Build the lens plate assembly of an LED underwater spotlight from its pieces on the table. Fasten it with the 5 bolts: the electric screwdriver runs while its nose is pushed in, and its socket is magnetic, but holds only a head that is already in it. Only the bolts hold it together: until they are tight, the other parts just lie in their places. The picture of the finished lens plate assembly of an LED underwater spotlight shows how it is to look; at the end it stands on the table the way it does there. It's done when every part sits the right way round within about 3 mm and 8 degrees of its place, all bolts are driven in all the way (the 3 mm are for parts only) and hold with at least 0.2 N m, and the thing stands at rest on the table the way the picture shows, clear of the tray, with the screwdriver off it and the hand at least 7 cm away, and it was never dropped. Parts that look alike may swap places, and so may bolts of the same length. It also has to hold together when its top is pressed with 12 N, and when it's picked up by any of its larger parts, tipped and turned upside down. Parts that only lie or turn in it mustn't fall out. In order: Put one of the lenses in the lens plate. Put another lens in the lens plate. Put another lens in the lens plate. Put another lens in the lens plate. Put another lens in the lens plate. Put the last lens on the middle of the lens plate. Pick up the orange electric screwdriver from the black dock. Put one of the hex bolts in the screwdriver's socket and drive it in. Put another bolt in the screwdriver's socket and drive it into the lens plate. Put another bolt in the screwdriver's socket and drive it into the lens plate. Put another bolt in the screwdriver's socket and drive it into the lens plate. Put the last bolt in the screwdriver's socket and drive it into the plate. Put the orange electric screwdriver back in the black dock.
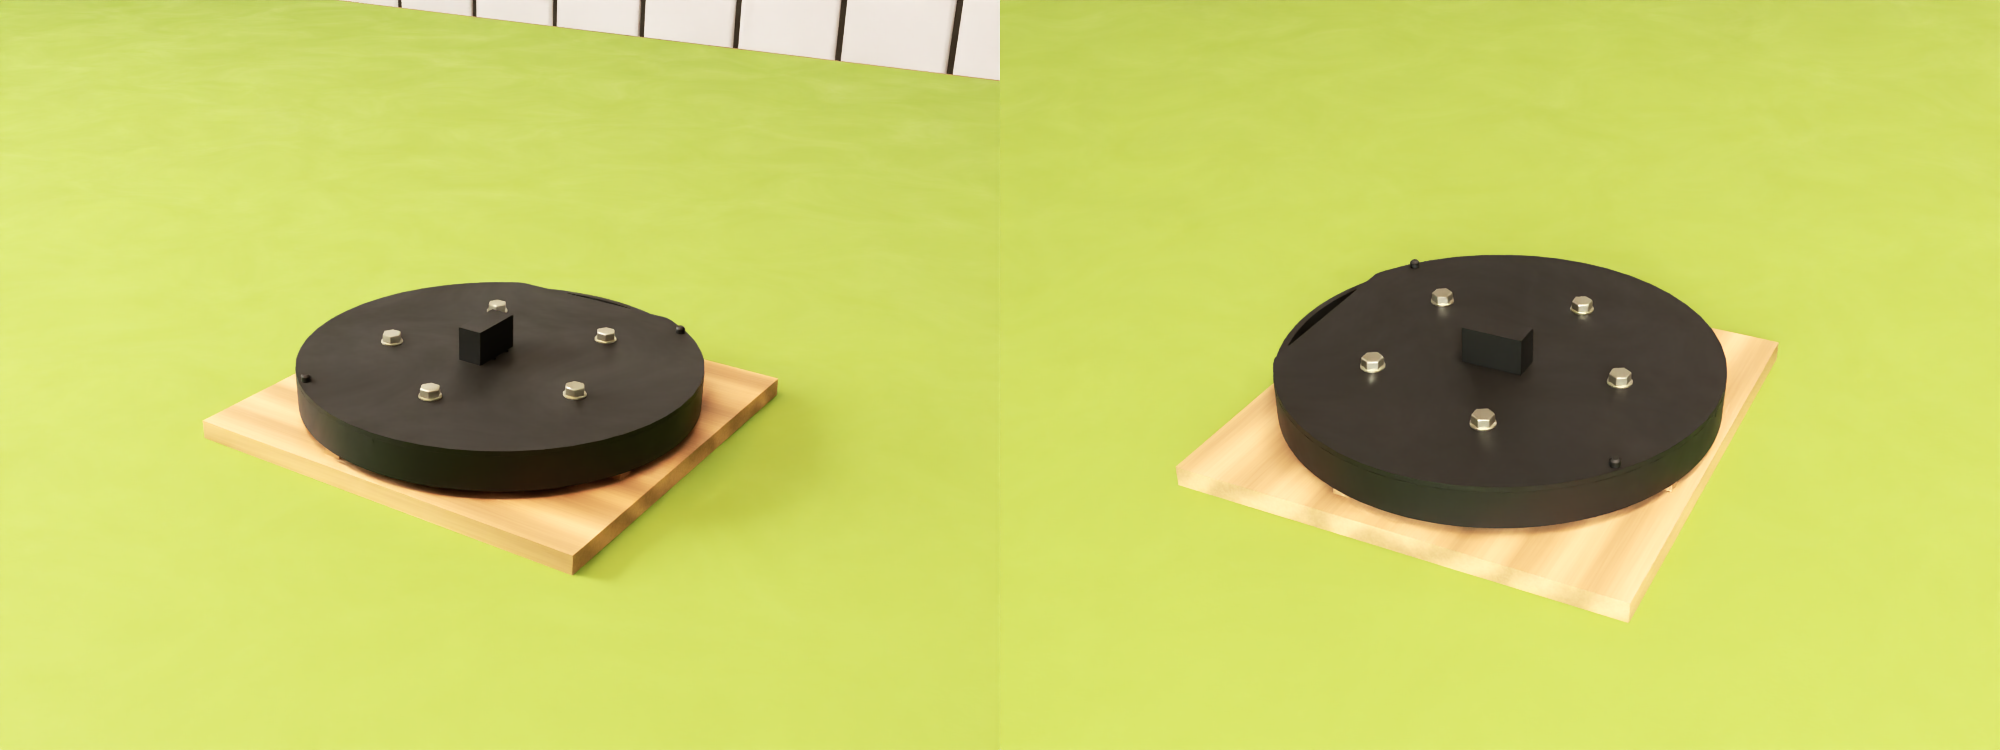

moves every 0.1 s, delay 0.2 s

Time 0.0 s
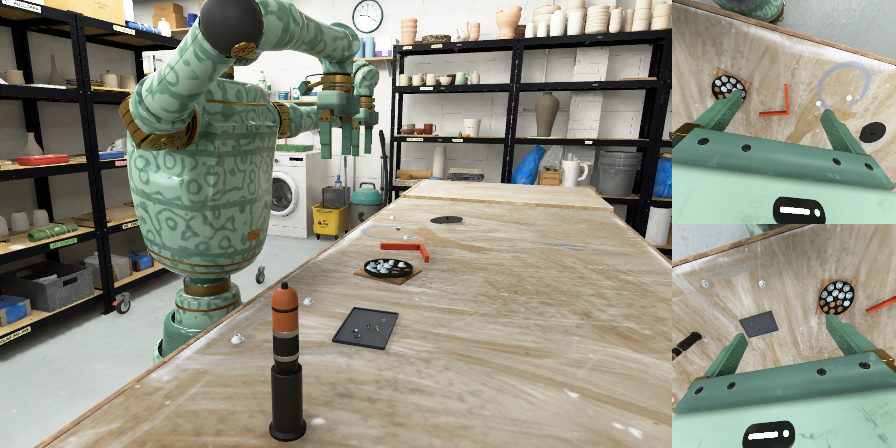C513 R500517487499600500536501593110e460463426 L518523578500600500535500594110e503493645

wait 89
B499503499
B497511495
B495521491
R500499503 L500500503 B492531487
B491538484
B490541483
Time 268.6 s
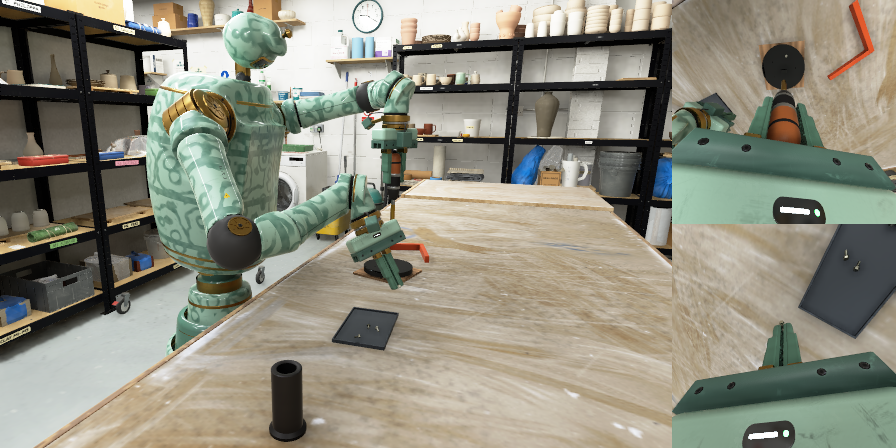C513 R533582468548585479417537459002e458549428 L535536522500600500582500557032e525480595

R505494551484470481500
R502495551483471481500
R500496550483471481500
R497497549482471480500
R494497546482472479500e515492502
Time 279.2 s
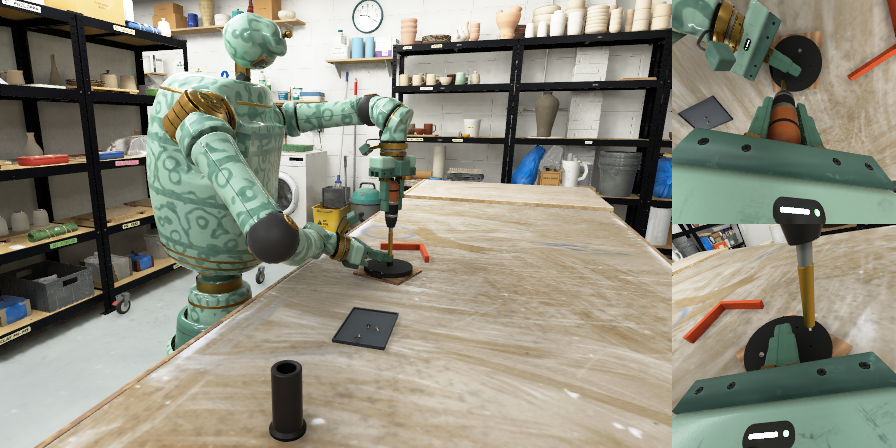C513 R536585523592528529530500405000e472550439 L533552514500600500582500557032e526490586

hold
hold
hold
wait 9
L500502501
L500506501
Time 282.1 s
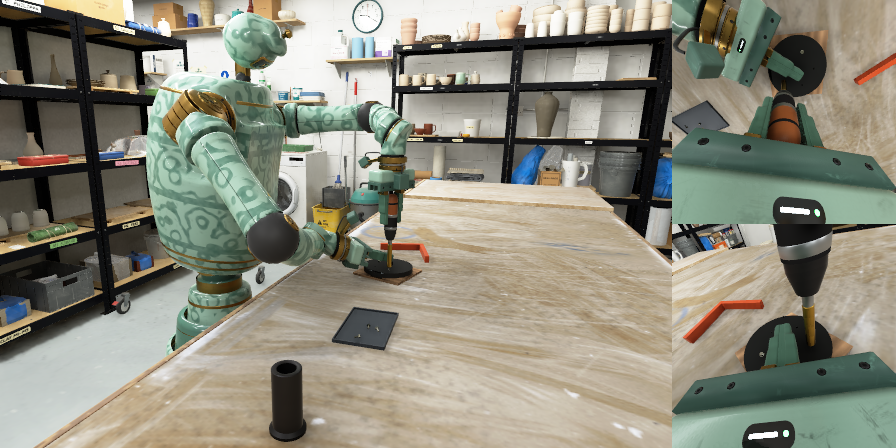C513 R536585523592528529530500405000e472550439 L533560514500600500582500557032e526495586

L500500502
hold
L498500501
hold
hold
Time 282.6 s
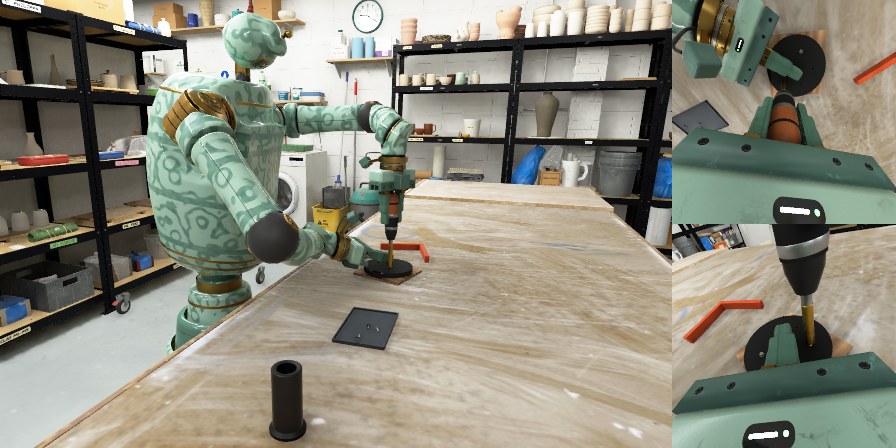C513 R536585523592528529530500405000e472550439 L533560514500600500582500557032e526495586

L500499500
L501499500
hold
L500499500
hold
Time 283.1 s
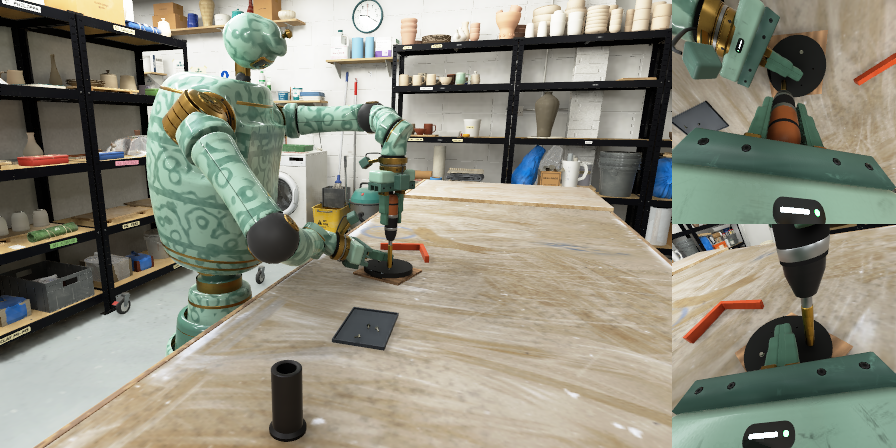C513 R536585523592528529530500405000e472550439 L533560514500600500582500557032e526495586

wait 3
L500499500
L500501500
L500502500
L500504500
L500504500
L500505500
hold
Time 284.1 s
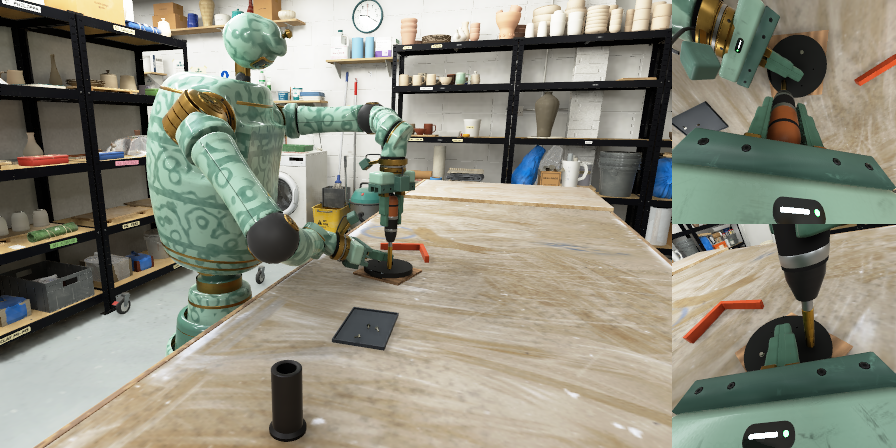C513 R536585523592528529530500405000e472550439 L533561514500600500582500557032e526496586

L500504500
hold
hold
L500504500
hold
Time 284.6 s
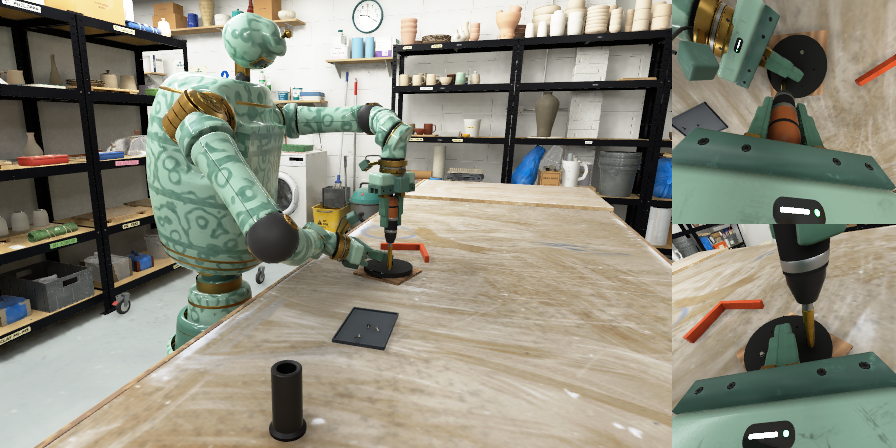C513 R536585523592528529530500405000e472550439 L533562514500600500582500557032e526496586

hold
L500504500
hold
hold
L500504500
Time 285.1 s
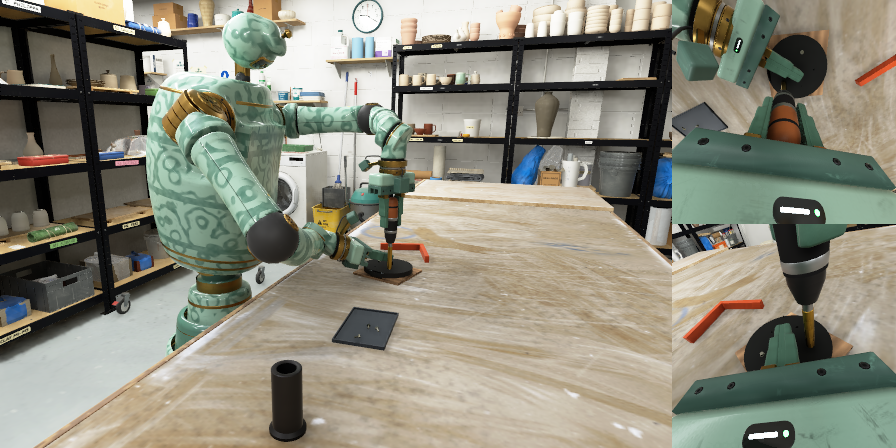C513 R536585523592528529530500405000e472550439 L533562514500600500582500557032e526497586

hold
L500505500
hold
hold
hold
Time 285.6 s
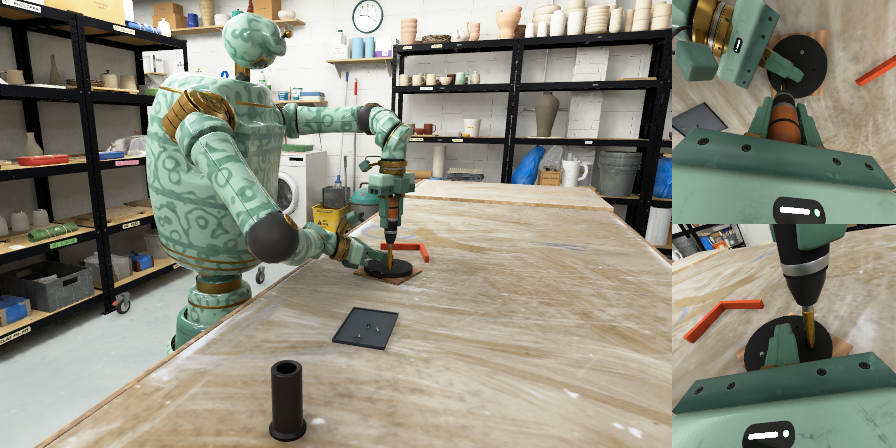C513 R536585523592528529530500405000e472550439 L533562514500600500582500557032e526497586

hold
hold
hold
hold
hold
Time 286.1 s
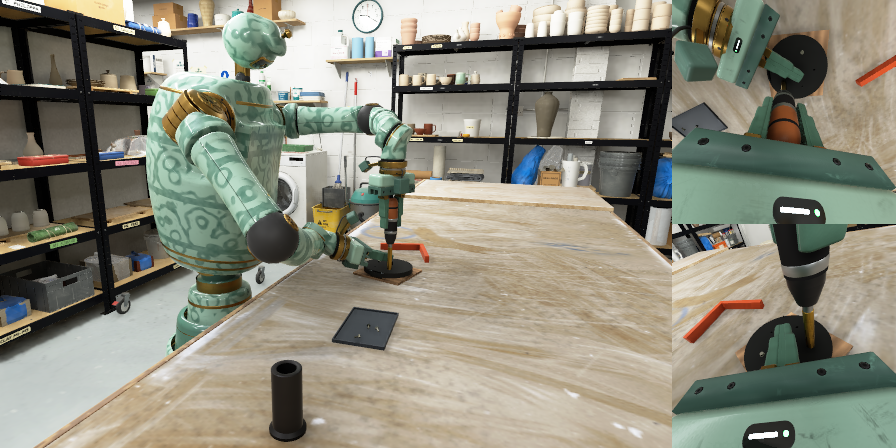C513 R536585523592528529530500405000e472550439 L533562514500600500582500557032e526497586

hold
hold
hold
hold
hold
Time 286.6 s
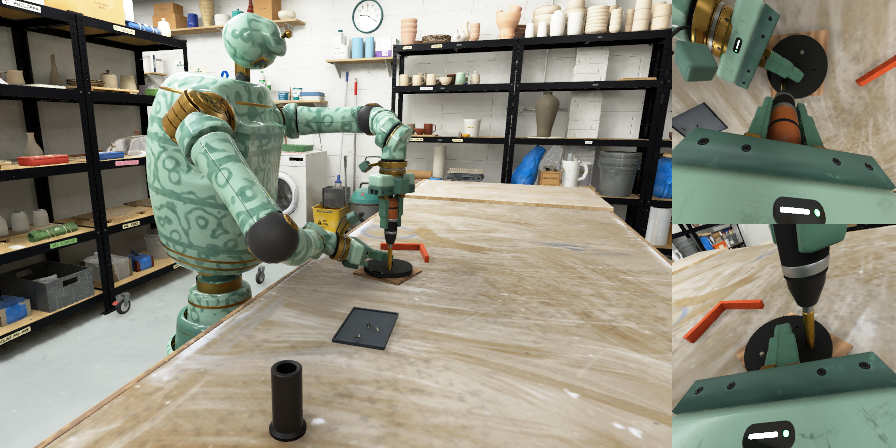C513 R536585523592528529530500405000e472550439 L533562514500600500582500557032e526497586

hold
hold
hold
hold
hold
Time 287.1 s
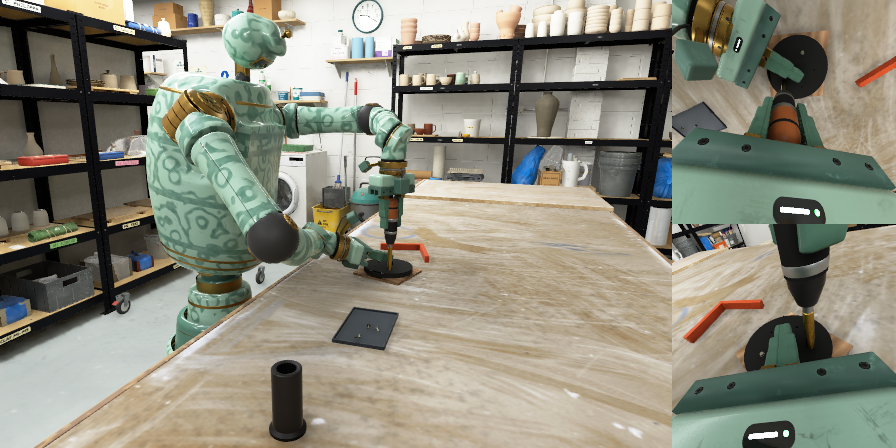C513 R536585523592528529530500405000e472550439 L533562514500600500582500558032e526497586

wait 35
L500502500
L500500500
L500497500
L500493500e500500502
L500488500
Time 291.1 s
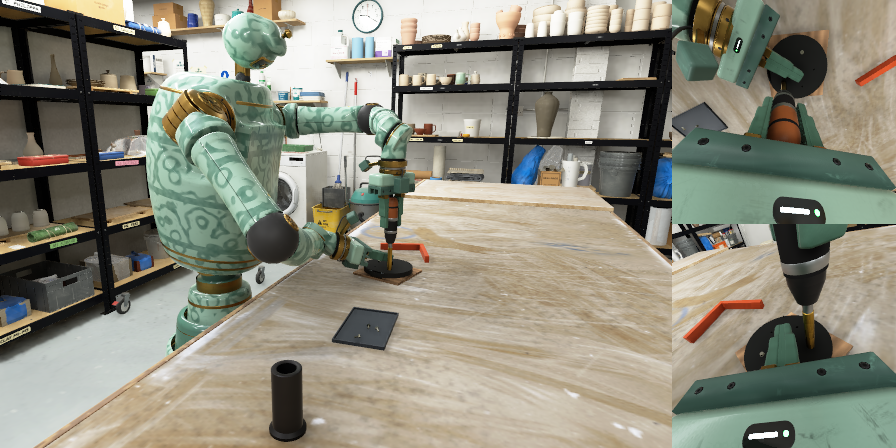C513 R536585523592528529530500405000e472550439 L533562514500600500582500557032e526497586

R499501499 L500481500
R497498499 L499476501
R496494498 L500470502
R494489498501498501500 L501464506
R493487498504494503500 L502462510
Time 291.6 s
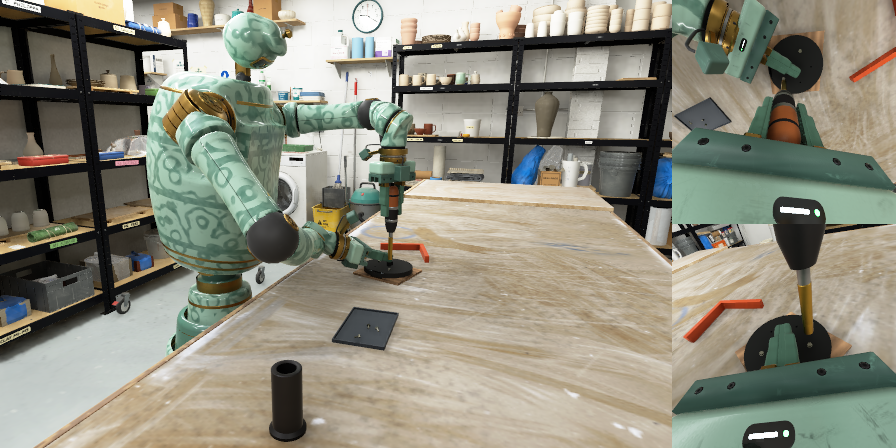C513 R535585523591529529530500405000e472549439 L533553514500600500582500557032e526493587

R493488500508490504500 L502466514
R495490501511486505500 L503474515
R498493502512482507500 L502483513
R499494501513480508500e500472477 L501490509
R498493499512480507500 L500496504
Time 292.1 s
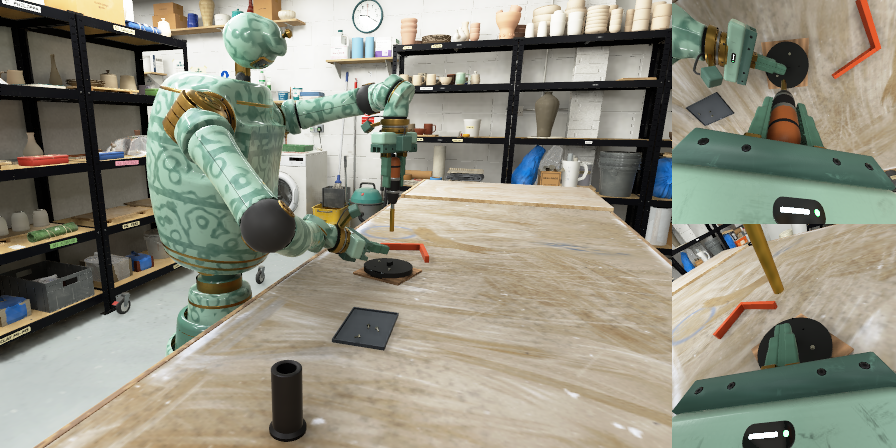C513 R533579523583530547545514412000e471542431 L535537521500600500582500557032e525482592

R497492497510480507500
R496492495508481506500
R495492494507482505500
R495493492505483505500
R495493489504483506500
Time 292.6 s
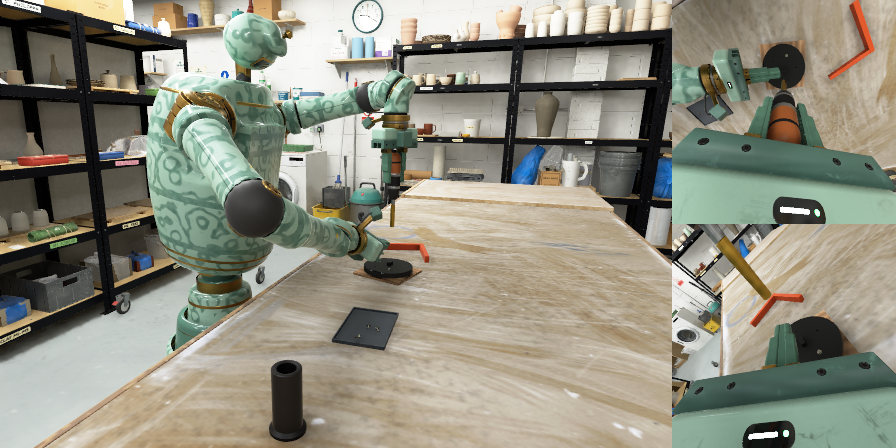C513 R531575522558527577568536436000e467533421 L535536522500600500582500557032e525480594

R495492486503482505500
R494490485502480505514
R493488483501479505510
R493488479500478505500
R492488475498476505500
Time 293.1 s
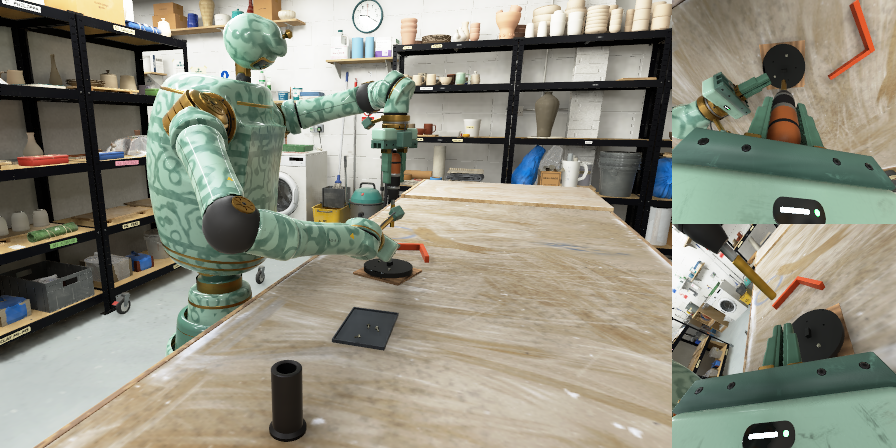C513 R529571515526527593581546464013e458539420 L535536522500600500582500557032e525481594

R491489471496475505500
R491491467493475504500
R490493462489474502500
R490496458485473501500
R491499454481474499500
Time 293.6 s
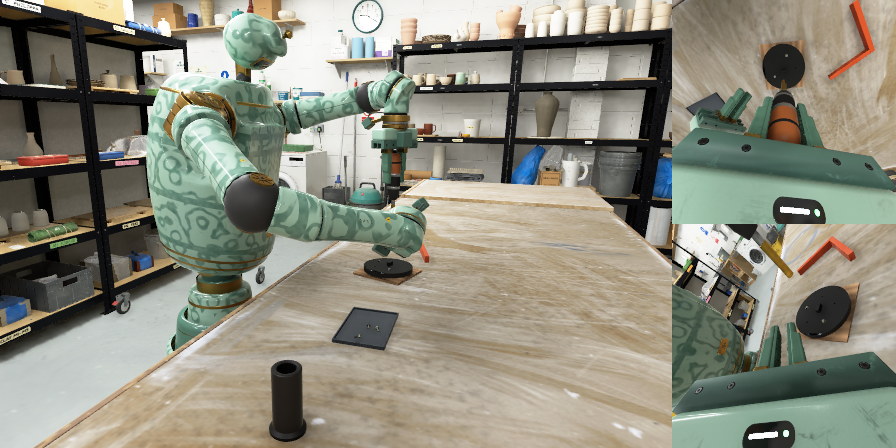C513 R524566499484534593585552496010e467530420 L535536522500600500582500557032e525481594

R492503451478475497500
R492507449476478494500
R494511449474481491500
R496515448473484487500
R498519450473488483500
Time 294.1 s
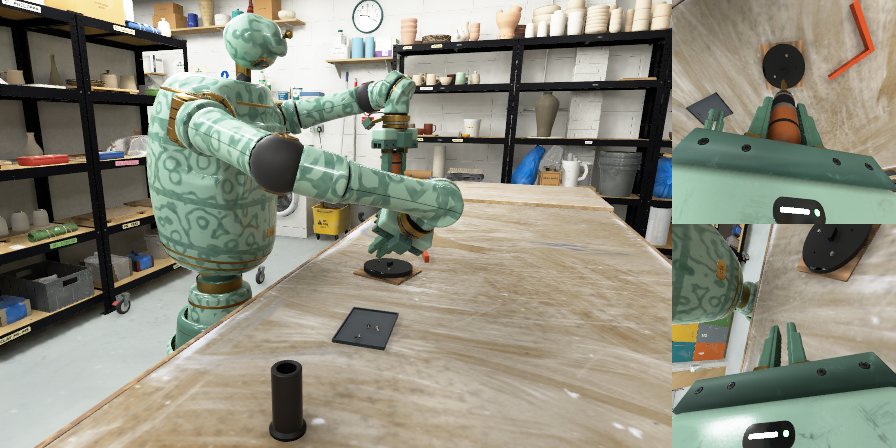C513 R520567473453564560586550513010e478515422 L535536522500600500582500557032e525481594

R499522453473492480500
R500526454474495476500
R501527458478498475500
R502526465483500476500
R502523474488501481500
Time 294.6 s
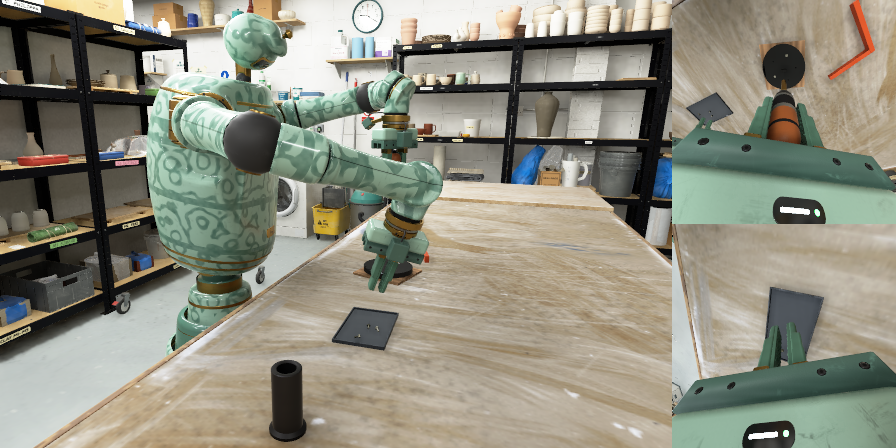C513 R519579448475596515597524509010e470507414 L535536522500600500582500557032e525481594

R502516484494500488500
R501509492497500494500
R500504497499500497500
R499501499
hold
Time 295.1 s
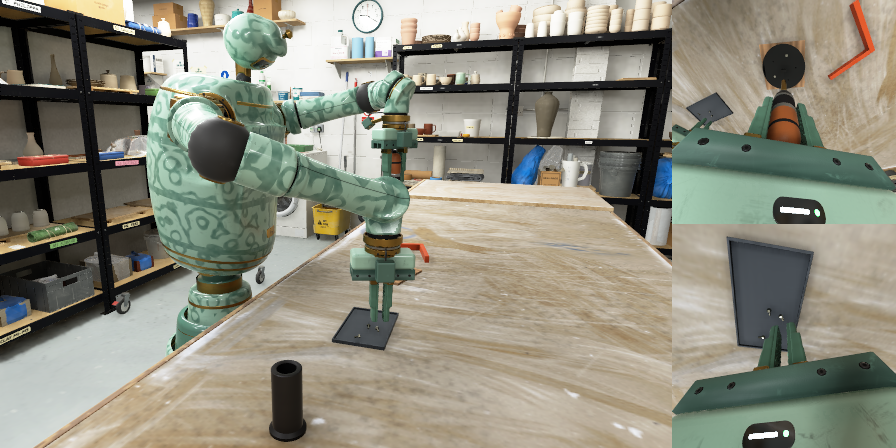C513 R520588438499600500600501506010e459509409 L535536522500600500582500557032e525481594

hold
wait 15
R499501500
R500504500500498500500
R500507500500496500500
R500511500500494500500
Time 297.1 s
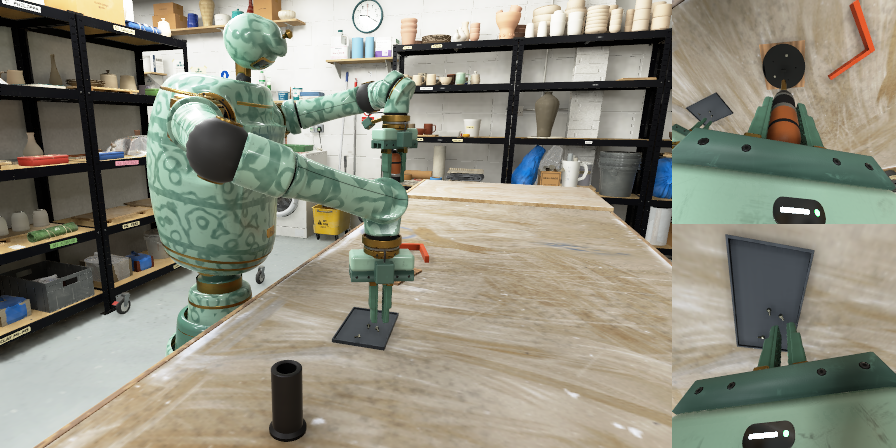C513 R520589438499600500600501506010e458509408 L535536522500600500582500557032e525481594

R499512500500494500500
R499509500
R499506500
R500503501
R500502501
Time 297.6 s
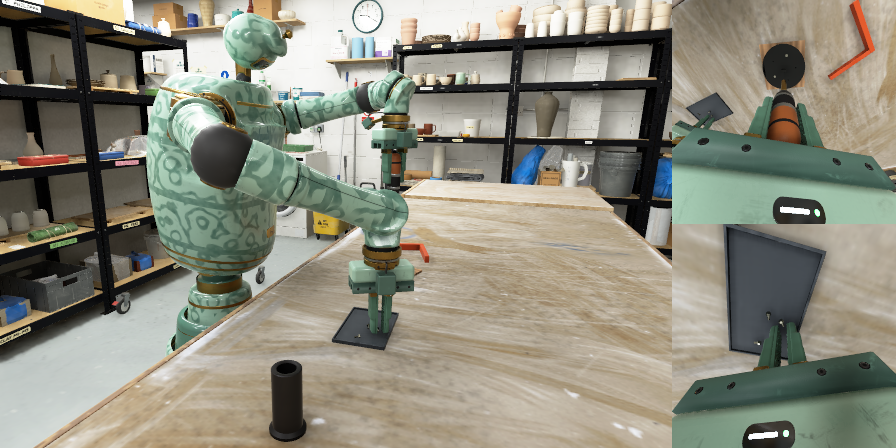C513 R520594437499600500599501514010e459511409 L535536522500600500582500557032e525481594

hold
R499501500
hold
hold
hold
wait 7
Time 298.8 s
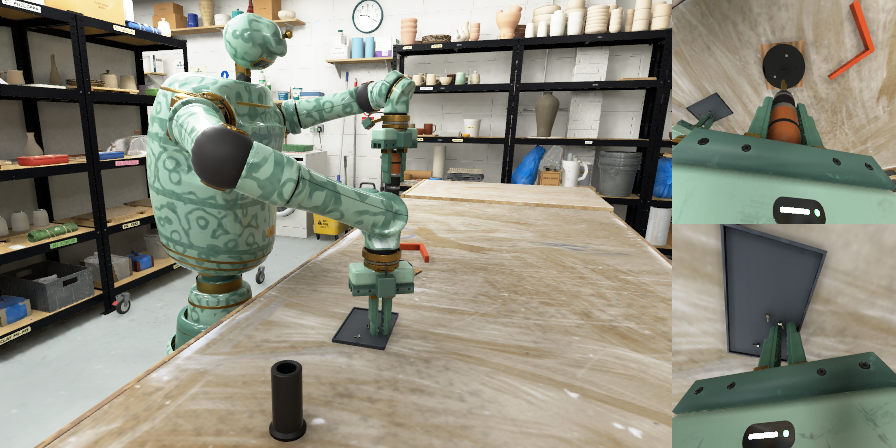C513 R520595438499600500599501514010e459512409 L535536522500600500582500557032e525481594

R499500500
hold
R499500500500500500490
hold
hold
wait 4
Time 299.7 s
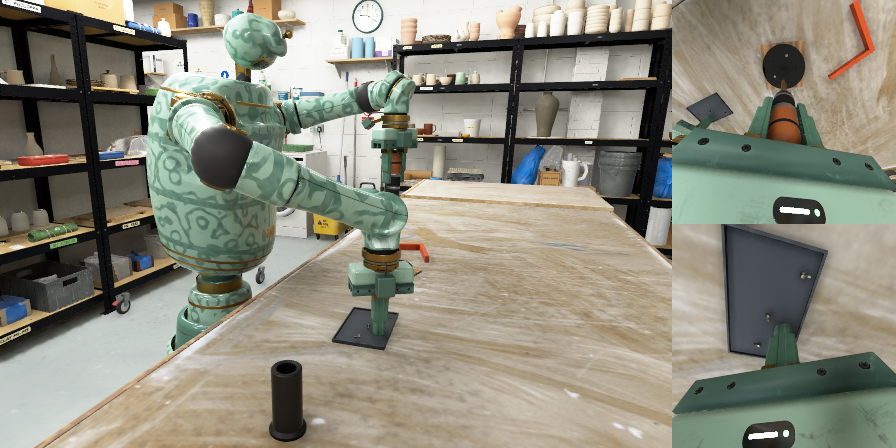C513 R520595437499600500599501514000e459512409 L535536522500600500582500557032e525481594

hold
hold
hold
hold
R500500501500500500514
R500500501500500500510
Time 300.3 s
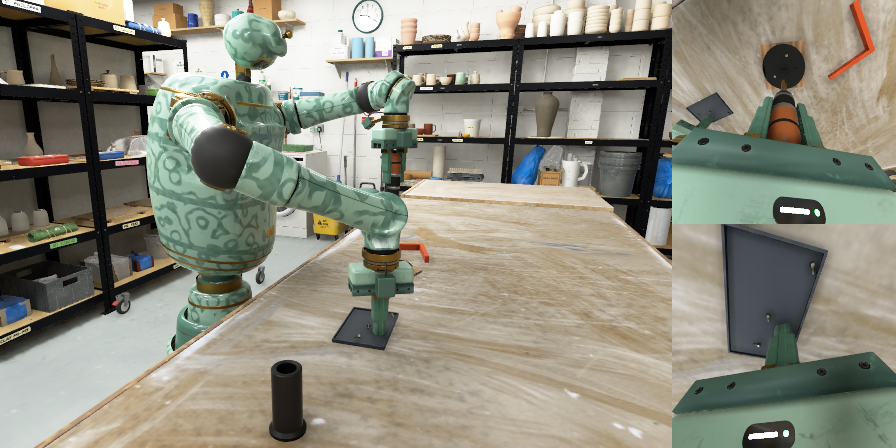C513 R520595437499600500599501514000e459512409 L535536522500600500582500557032e525481594

hold
R500500500
R500498500
R500496500
R500492501
R499487501
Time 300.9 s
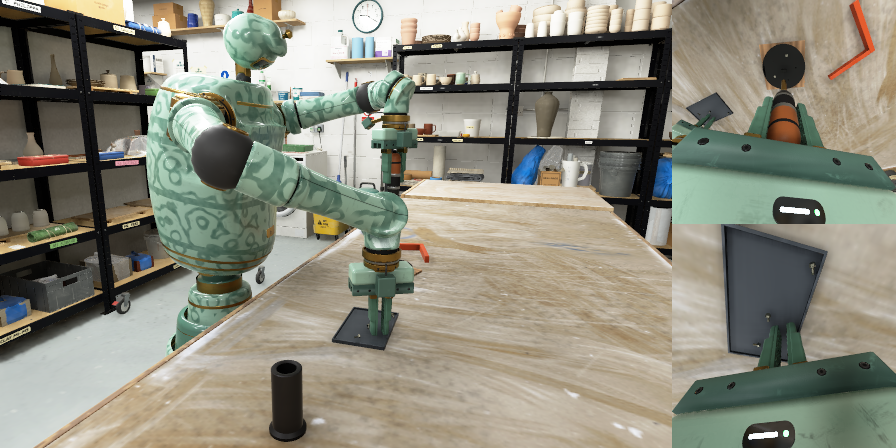C513 R520595438499600500599501514010e460512409 L535536522500600500582500557032e525481594

R499486500
R499490500
R500494500
hold
hold
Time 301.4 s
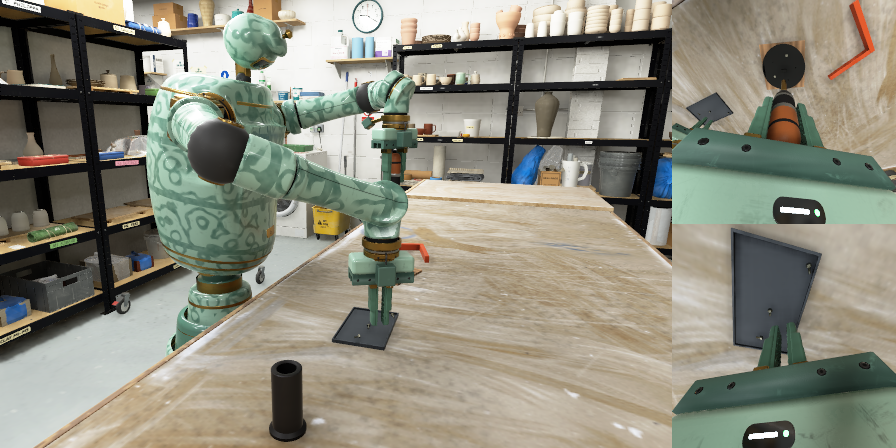C513 R520590438499600500599501514010e459509409 L535536522500600500582500557032e525481594

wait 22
R499499500
R497498501500503500500
R495497502500507500500
R492497504500512500500
R490498506500516499500
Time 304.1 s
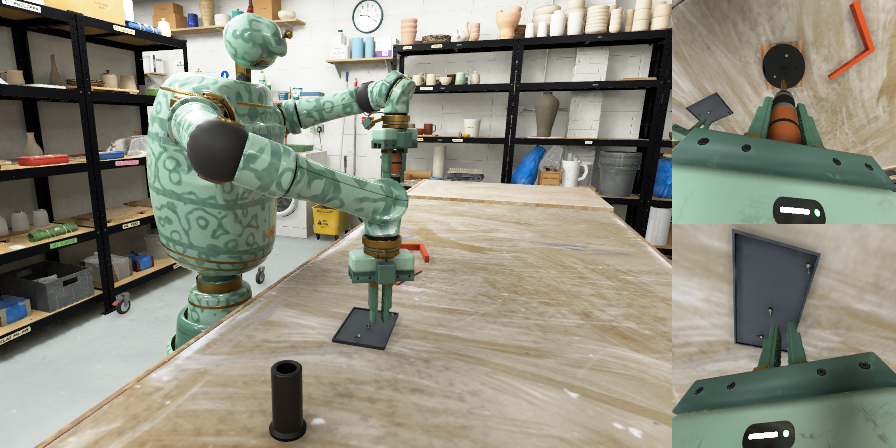C513 R520589438499600500599501513010e458509408 L535536522500600500582500557032e525481594

R490500506500516499500e495498498
R493502504500512500500
R496501502500507500500
R498501501
hold
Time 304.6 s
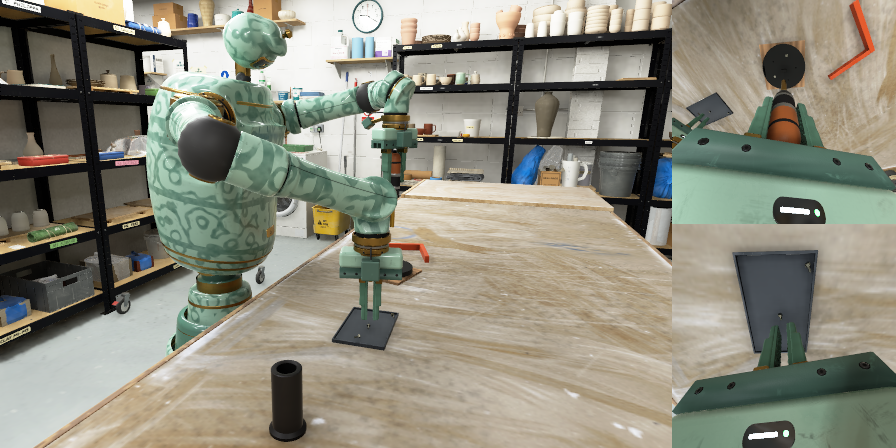C513 R516588440500600500599500488010e456509407 L535536522500600500582500557032e525480594

hold
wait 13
R499500500
R499503500
R499507499
R499510500500501500500
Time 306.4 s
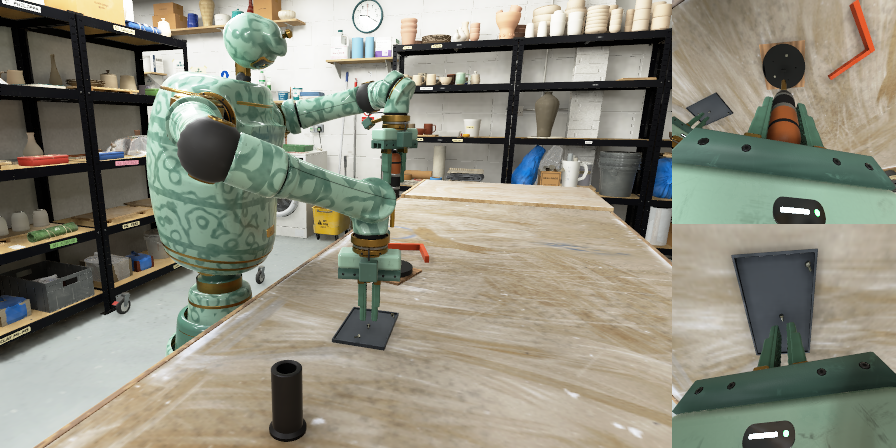C513 R515589440500600500599500486010e455509407 L535536522500600500582500557032e525480594

R499511500
R499509500500501500500
R499506500
R499504500
R500502500
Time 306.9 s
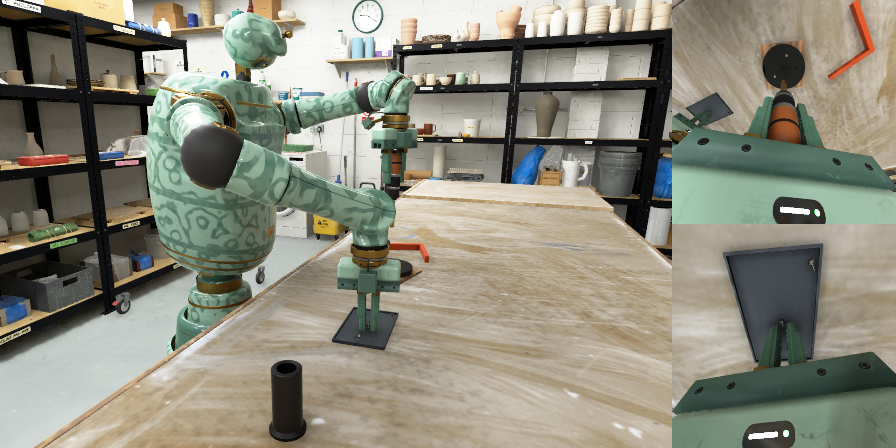C513 R515594440500600500599500485010e456511408 L535536522500600500582500557032e525480594

hold
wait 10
R500499501
hold
hold
hold
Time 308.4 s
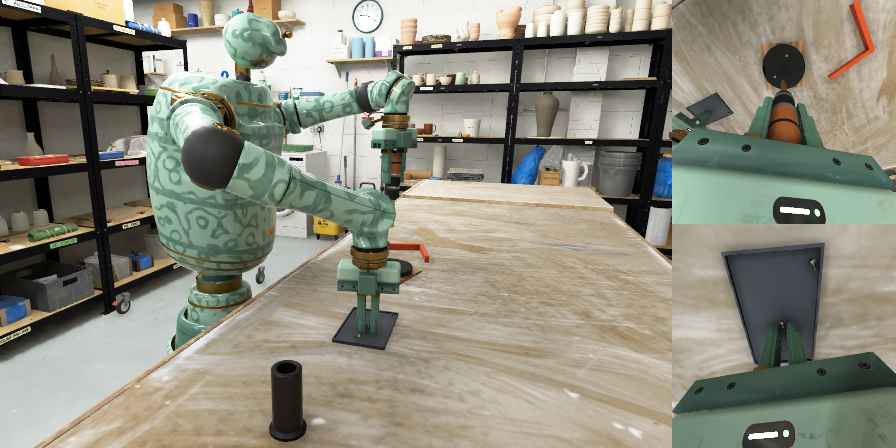C513 R515595440500600500599501485010e456511408 L535536522500600500582500557032e525481594

hold
R500500500500500500490
hold
hold
hold
hold
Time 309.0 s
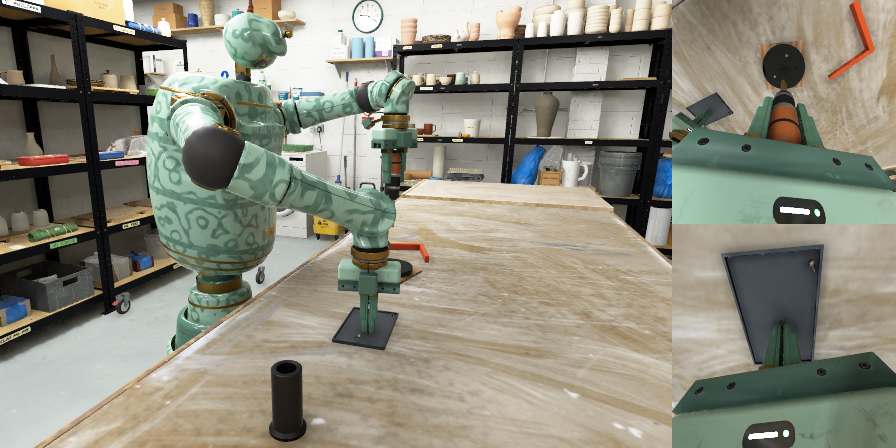C513 R515595440500600500599500485002e457511408 L535536522500600500582500557032e525480594

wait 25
R499498501
R499496501
R499490505504498499500
R498484512509495497500
R496479522516492494500
R495476532522489492500
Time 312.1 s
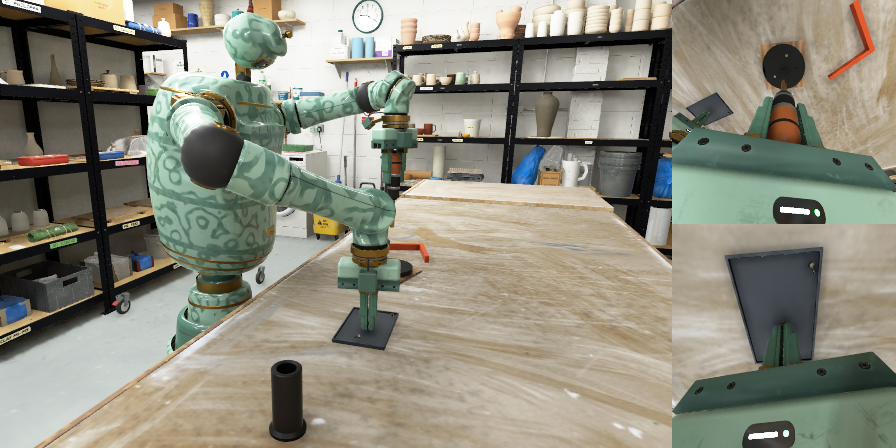C513 R515593441500600502599500486002e456511408 L535536522500600500582500557032e525480594

R494474540526489490500
R493473544528491489500
R493473547528493489500
R494472548527496489500
R495472549526500490500
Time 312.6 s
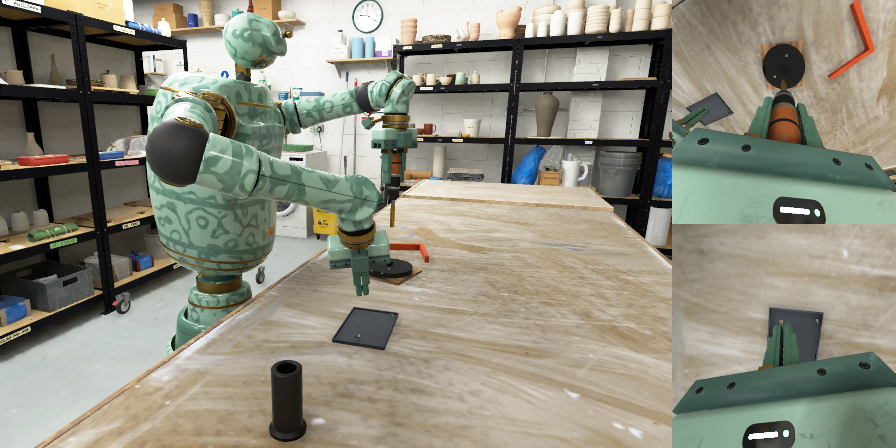C513 R513581458512591540599487501002e445510404 L535536522500600500582500557032e525481594

R496473549526502491500
R499476550526505491500
R503479552526509492500
R508484552526513493500e507522506
R513489552526517494500
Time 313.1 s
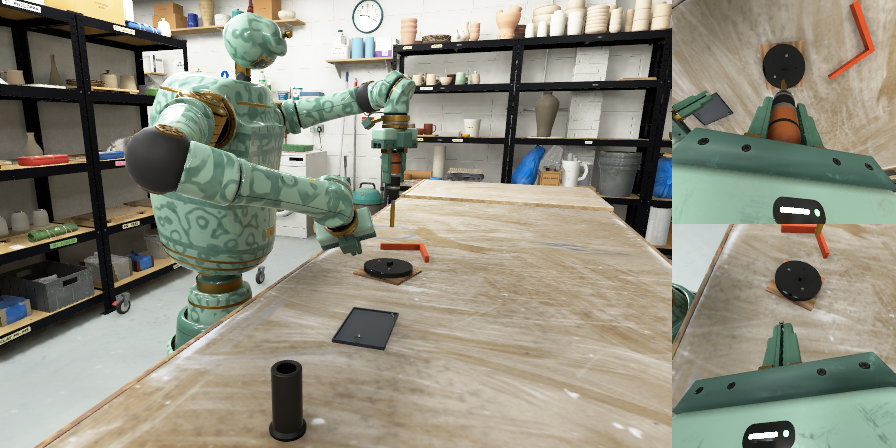C513 R511567484526560576595470491002e439513404 L535536522500600500582500557032e525480594

R518498548524521497500
R523506543522525501500
R527515537519527504500
R529523531515529508500
R527526523510526510500
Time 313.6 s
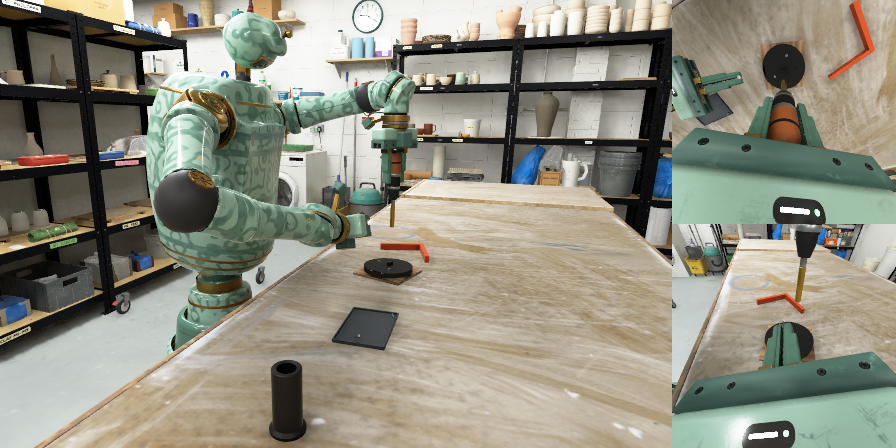C513 R520564509556522580583476449002e446530411 L535536522500600500582500557032e525480594

R524525518506522511500
R518519514503515509500
R511512510501509505500
R506505506501504502500
hold
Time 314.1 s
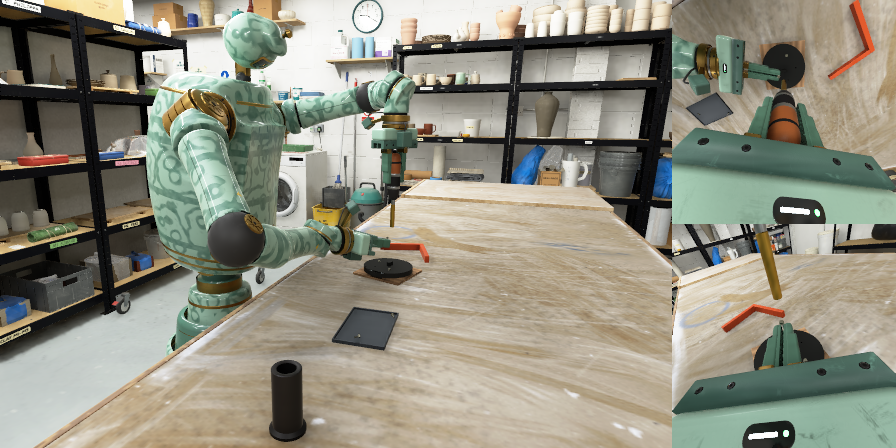C513 R533575521581521555556498417002e459547427 L535536522500600500582500557032e525480594

hold
hold
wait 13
L499499501
L499503501
L499508501
